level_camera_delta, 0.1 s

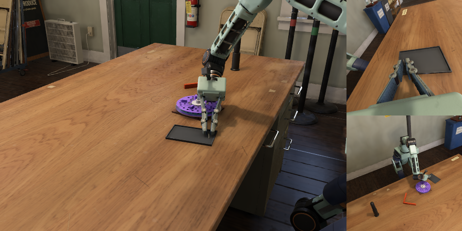R 118 484 946, -11 57 -81, -99 0 14, 11. Base. Camera 509, 0 42 91, 100 -1 0

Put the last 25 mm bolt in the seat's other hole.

R500502500501499500494 B500500500
